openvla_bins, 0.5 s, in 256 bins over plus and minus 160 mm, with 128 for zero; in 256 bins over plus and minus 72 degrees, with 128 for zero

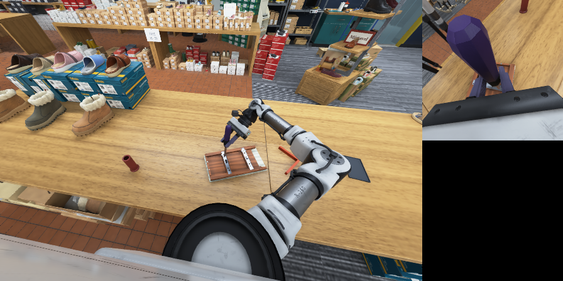R 71 11 695, -65 74 19, -56 -63 54, 27. Base. Head 9 50. Camera 697, 0 -64 -77

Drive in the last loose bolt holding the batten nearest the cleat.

128 129 130 128 128 128 0 128 128 128 128 128
